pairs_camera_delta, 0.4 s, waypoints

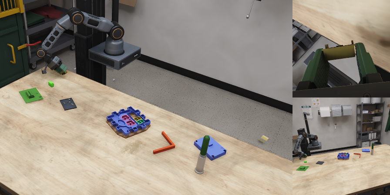R -587 -190 2284, 67 62 40, -67 28 68, 43. Base. Camera 1964, 8 -83 -55

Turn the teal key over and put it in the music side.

position x=+0 y=-2 z=+3 rotation rx=-23.6 ry=-13.2 rz=+1.9 grip=-10 | base forward=+0 left=+0 turn_left=+0.0
